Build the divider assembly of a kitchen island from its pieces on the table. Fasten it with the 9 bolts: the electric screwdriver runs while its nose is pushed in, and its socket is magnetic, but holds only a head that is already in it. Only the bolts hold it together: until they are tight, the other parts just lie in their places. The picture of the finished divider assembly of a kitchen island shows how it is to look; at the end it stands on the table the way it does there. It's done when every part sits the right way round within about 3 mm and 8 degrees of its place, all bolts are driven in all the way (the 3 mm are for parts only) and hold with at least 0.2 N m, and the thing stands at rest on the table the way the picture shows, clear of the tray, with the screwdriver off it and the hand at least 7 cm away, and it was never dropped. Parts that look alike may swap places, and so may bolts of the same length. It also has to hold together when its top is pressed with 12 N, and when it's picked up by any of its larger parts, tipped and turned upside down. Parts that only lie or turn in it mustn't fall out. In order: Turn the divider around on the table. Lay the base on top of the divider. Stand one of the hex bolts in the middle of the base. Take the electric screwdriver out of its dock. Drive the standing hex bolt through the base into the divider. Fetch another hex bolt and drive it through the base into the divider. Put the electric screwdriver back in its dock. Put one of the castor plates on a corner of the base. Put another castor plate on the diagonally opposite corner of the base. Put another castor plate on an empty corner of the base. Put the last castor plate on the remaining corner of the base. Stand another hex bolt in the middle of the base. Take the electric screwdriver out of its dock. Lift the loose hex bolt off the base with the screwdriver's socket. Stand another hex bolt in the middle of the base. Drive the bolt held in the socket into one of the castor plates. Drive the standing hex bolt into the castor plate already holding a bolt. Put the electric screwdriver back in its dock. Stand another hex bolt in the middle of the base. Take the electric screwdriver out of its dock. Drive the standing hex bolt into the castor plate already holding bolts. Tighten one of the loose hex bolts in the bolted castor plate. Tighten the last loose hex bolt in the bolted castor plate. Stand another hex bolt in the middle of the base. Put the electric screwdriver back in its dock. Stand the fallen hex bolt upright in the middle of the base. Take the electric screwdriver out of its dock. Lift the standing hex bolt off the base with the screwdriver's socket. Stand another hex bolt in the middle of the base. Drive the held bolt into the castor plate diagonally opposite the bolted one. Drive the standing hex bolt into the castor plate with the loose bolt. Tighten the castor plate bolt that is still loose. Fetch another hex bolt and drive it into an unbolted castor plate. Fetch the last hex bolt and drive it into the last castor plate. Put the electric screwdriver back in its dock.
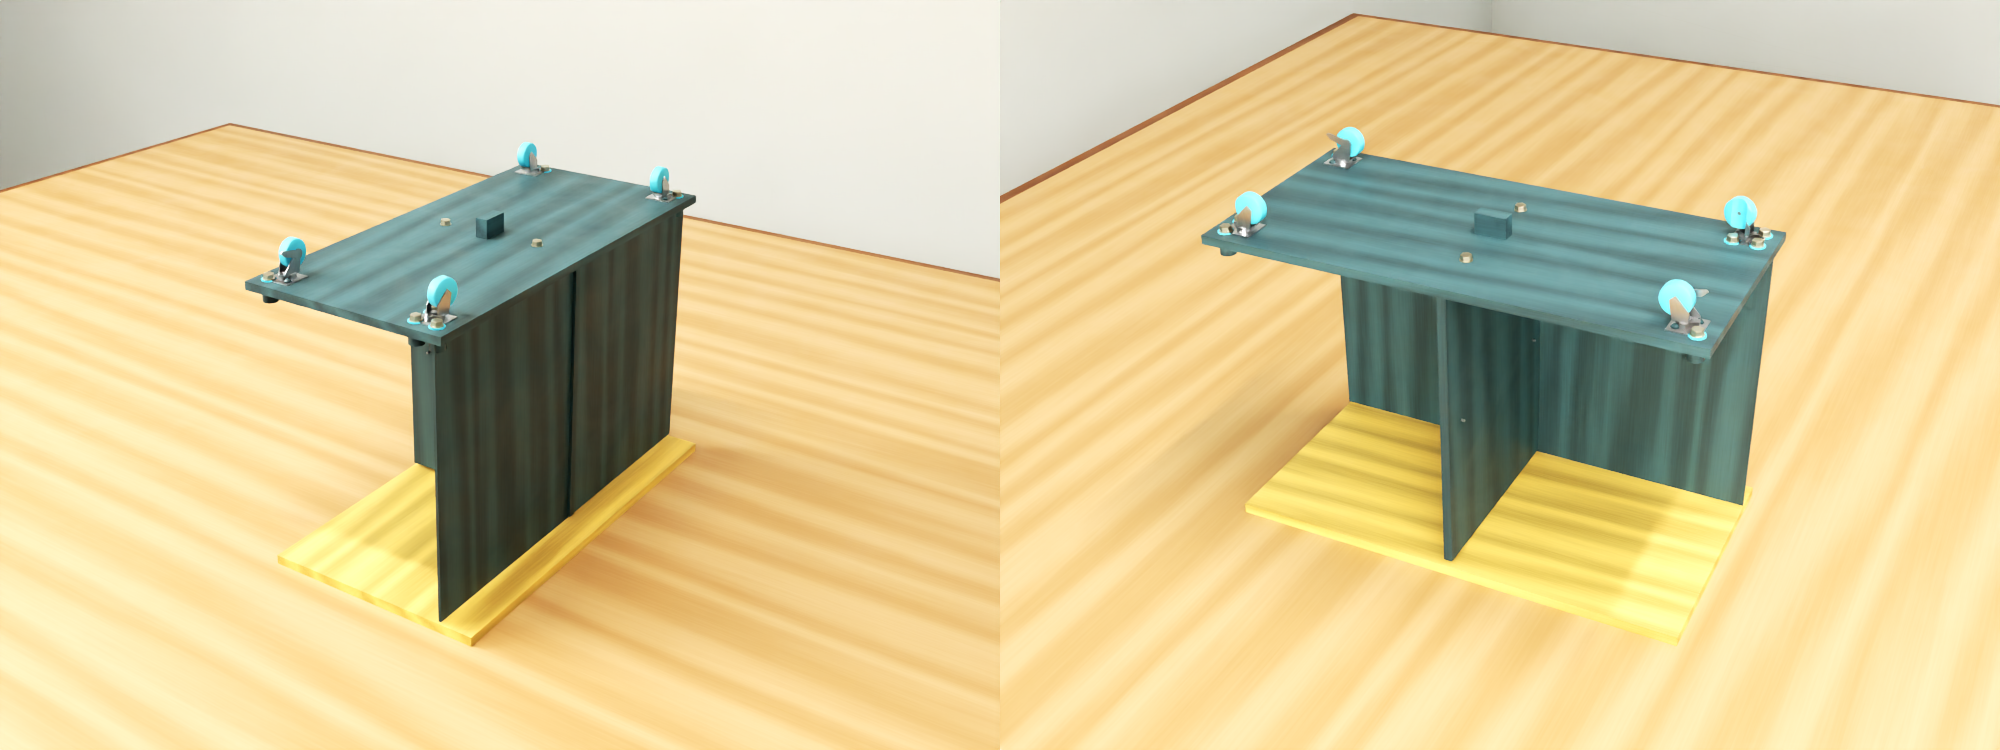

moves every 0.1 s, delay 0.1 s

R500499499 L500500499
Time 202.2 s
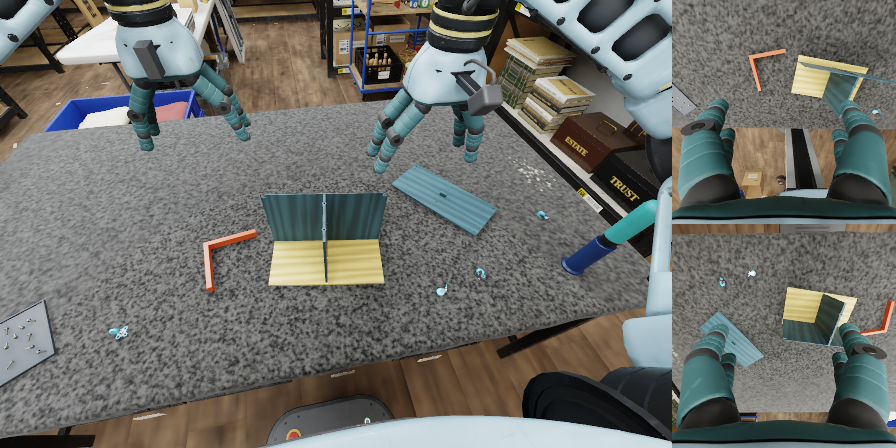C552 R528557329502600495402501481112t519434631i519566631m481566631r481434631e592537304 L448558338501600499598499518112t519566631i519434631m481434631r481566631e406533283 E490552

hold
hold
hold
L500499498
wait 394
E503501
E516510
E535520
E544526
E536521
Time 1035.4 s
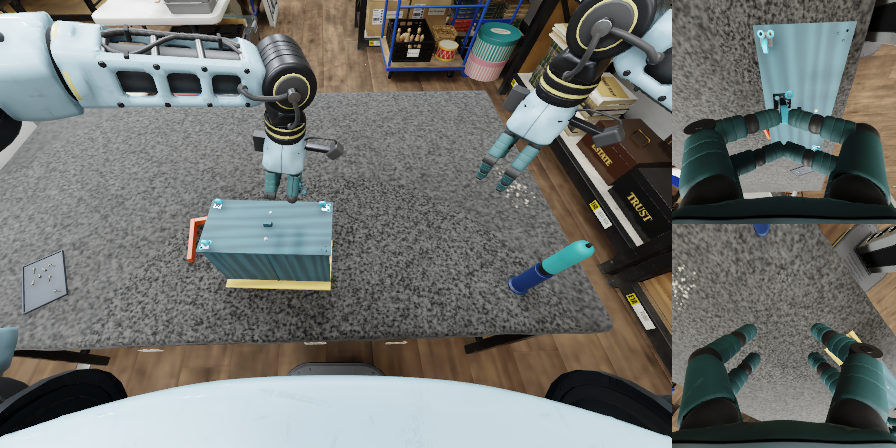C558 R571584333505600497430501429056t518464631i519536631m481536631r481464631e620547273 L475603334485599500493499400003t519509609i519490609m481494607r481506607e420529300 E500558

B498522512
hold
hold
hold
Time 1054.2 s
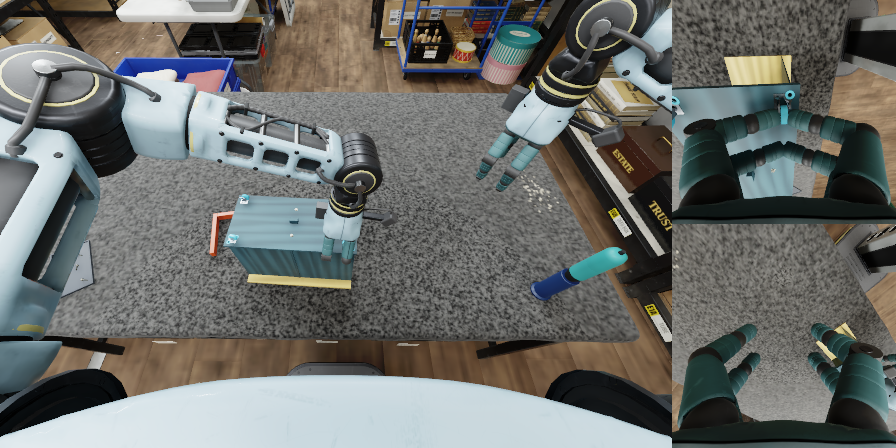C558 R570584333505600497430501429056t518464631i519536631m481536631r481464631e616547274 L498626314486599493491492401002t519509608i519490609m481494607r481506607e435540306 E500558

hold
hold
L499501500500506500500
L499501501500512500500
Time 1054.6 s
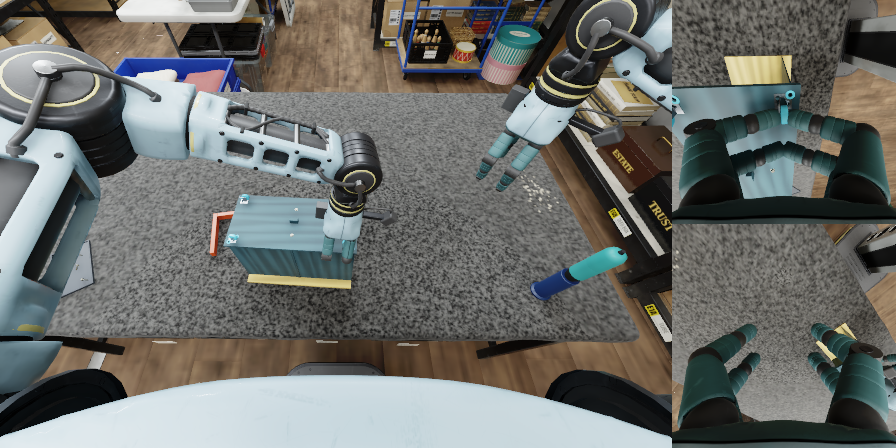C558 R570584333505600497430501429056t518464631i519536631m481536631r481464631e616547274 L498626315486599493492492401002t519509609i519490609m481494607r481506607e435540306 E500558

L500501501500512500500
hold
L499500500
L499500500t500497499i500505497
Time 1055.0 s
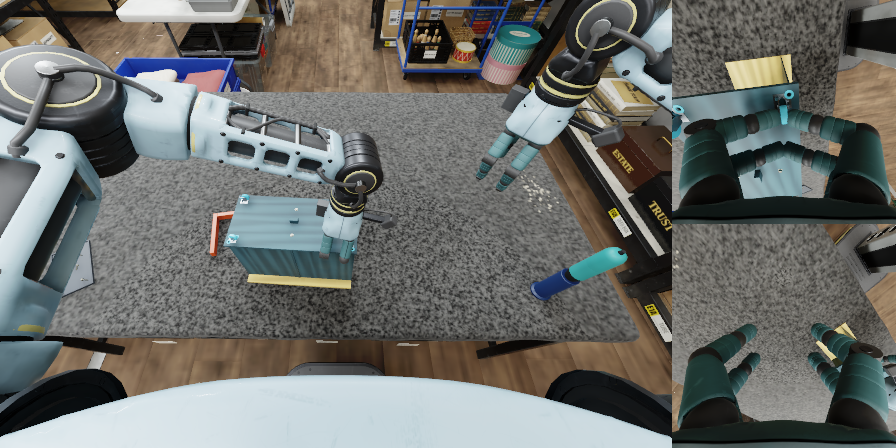C558 R570584333505600497430501429056t518464631i519536631m481536631r481464631e616547274 L499626315486599494481492402000t519508608i519492608m481494607r481505607e436540306 E500558

Lr500497499
Lm500503499
L499499497500494500500t500497498
L499499495500488500500
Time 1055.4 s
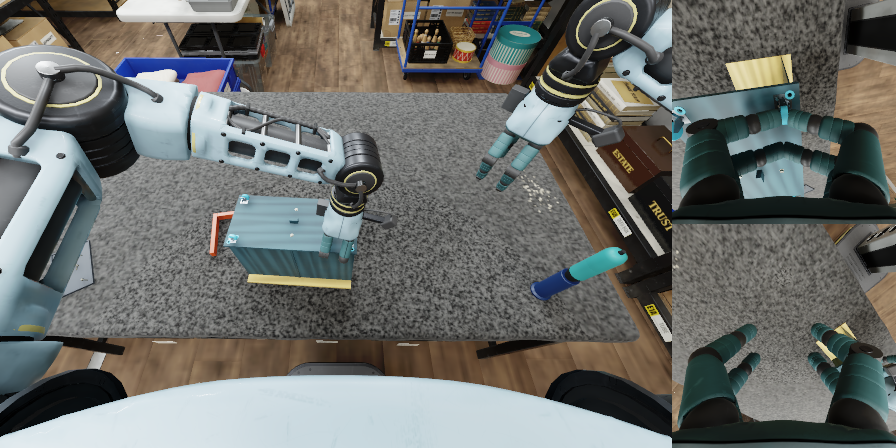C558 R570584333505600497430501429056t518464631i519536631m481536631r481464631e616547274 L498626315486599494481492402000t519507608i519492608m481495606r481504607e436540306 E500558

L499499495500488500500i500506497
Lt500497498
L499500498
L499500500
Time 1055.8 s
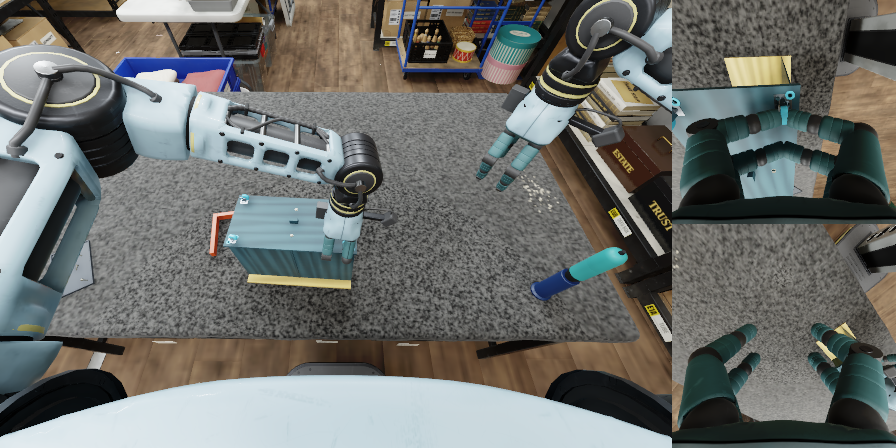C558 R570584333505600497430501429056t518464631i519536631m481536631r481464631e616547274 L499626314486599493491492401000t519507608i519492608m481495607r481505607e435540306 E500558

Li500506496
hold
L500500500500506500500
L500500500500512500500
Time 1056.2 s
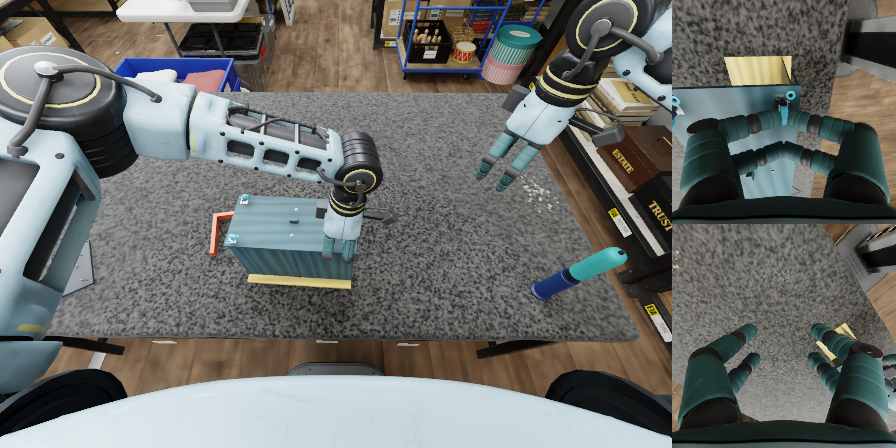C558 R570584333505600497430501429056t518464631i519536631m481536631r481464631e616547274 L499626315486599493492492401000t519507608i519492609m481495607r481505607e435541306 E500558

L500500500500512500500
hold
L500500499
L500500500
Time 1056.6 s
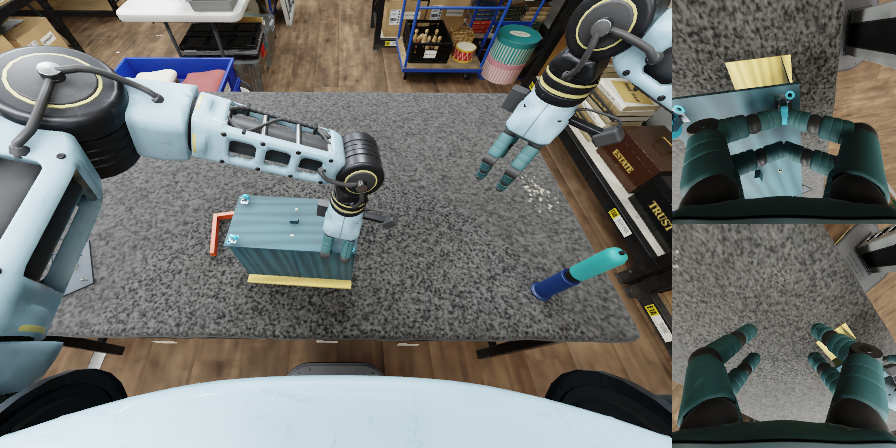C558 R570584333505600497430501429056t518464631i519536631m481536631r481464631e616547274 L499626315486599494482492402000t519507608i519492609m481495607r481505607e436541306 E500558

hold
hold
L499500499500498500500
L499500497500495500500
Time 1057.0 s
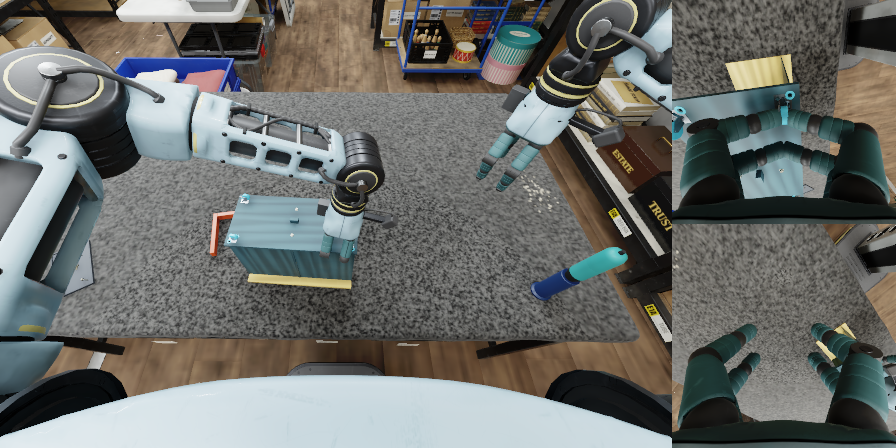C558 R571584333505600497430501429056t518464631i519536631m481536631r481464631e616547274 L499626315486599494481492402000t519507608i519492609m481495607r481505607e436541306 E500558

L499500497500494500500
hold
hold
hold
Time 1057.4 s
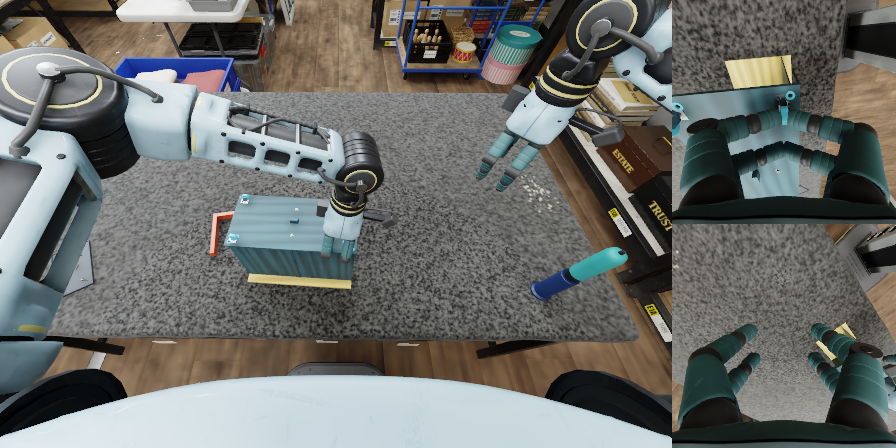C558 R570584333505600497430501429056t518464631i519536631m481536631r481464631e616547274 L499626315486599493486491401000t519507608i519492609m481495607r481505607e436541306 E500558

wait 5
Lt500498499i500504498m500502499r500498499
Lt500499500i500501500m500501500r500499500
Lt500502500i500498500m500498500r500502500
Lt500504500i500496500m500496500r500504500
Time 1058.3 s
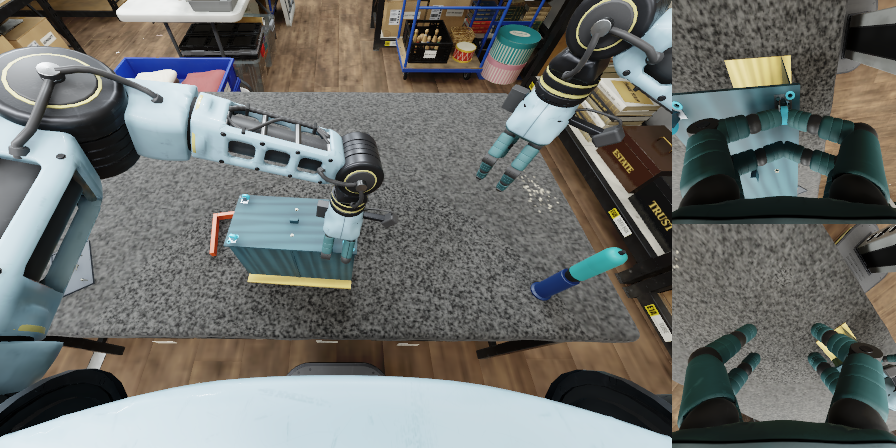C558 R570584333505600497430501429056t518464631i519536631m481536631r481464631e616547274 L499626315486599493486491401000t519507608i519492609m481495608r481505608e436541306 E500558

Lt500507500i500493500m500492500r500508500
Lm500493501r500507501
Lt500504501i500496500m500494501r500506501
Li500499500
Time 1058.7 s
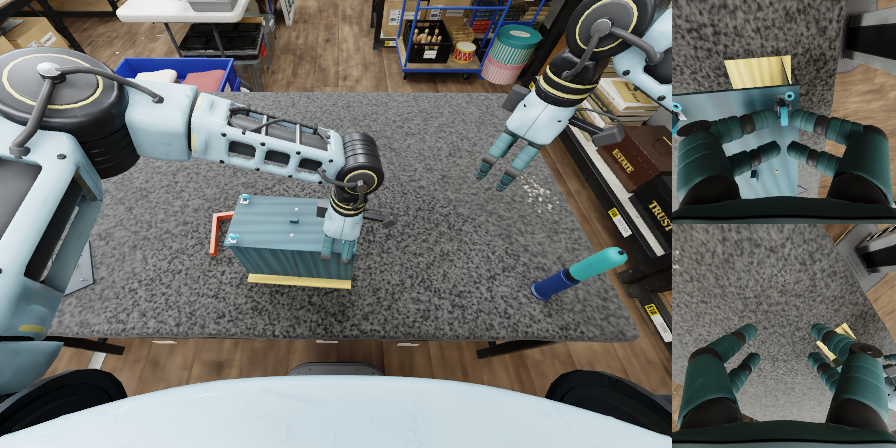C558 R570584333505600497430501429056t518464631i519536631m481536631r481464631e616547274 L499626315486599493486491401012t519514608i519486609m481488608r481512608e436541306 E500558

Lm500498501r500502501
hold
L499499499
L499498499
L499495499
L499491499
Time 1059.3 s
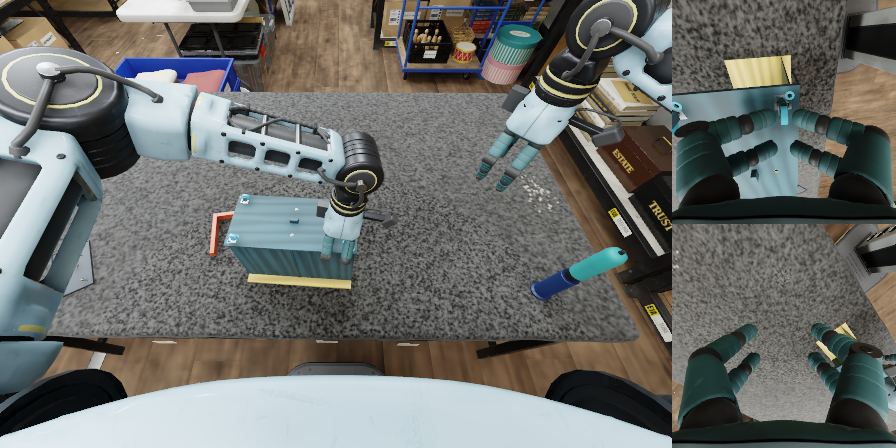C558 R570584333505600497430501429056t518464631i519536631m481536631r481464631e616547274 L499625315486599493486491401013t519515609i519485609m481486609r481514609e436541306 E500558

L498487499
L497483499
L496483499
hold
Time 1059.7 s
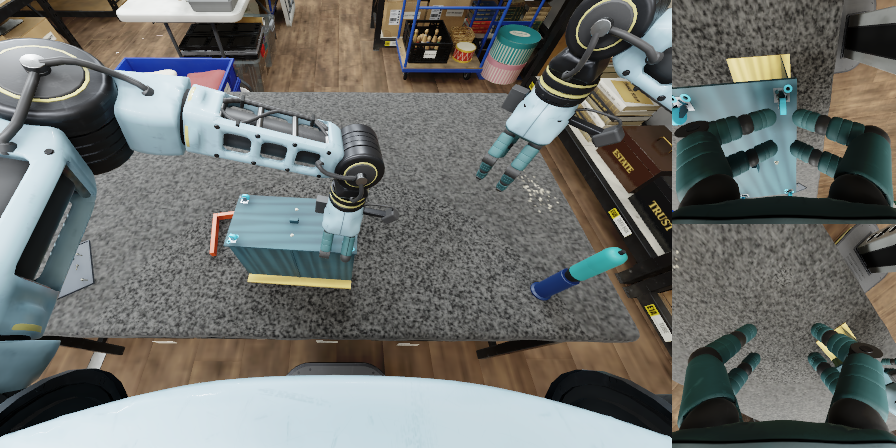C558 R570584333505600497430501429056t518464631i519536631m481536631r481464631e616547274 L498621315486599493486491401013t519515609i519486609m481486609r481514609e435539306 E500558

L497493499
hold
hold
hold
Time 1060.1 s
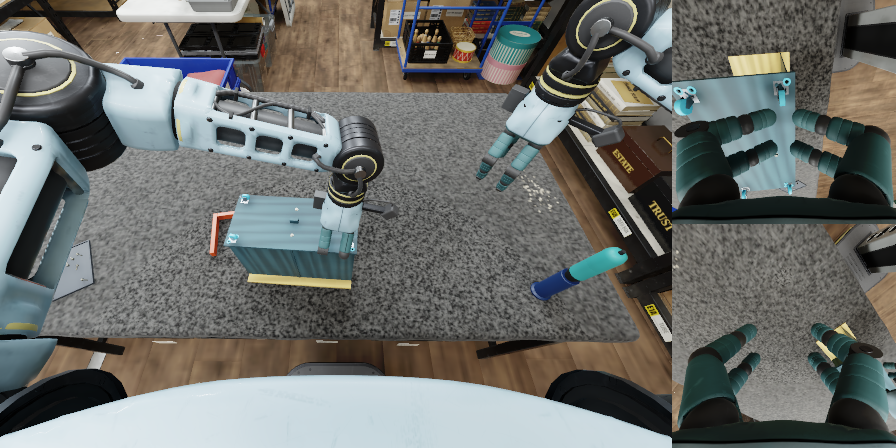C558 R570584333505600497430501429056t518464631i519536631m481536631r481464631e616547274 L498619315486599493486491401013t519515609i519486609m481486609r481514609e434538305 E500558

L499500499
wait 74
L499496499
L499488499
L499477499
L499465499e497481496
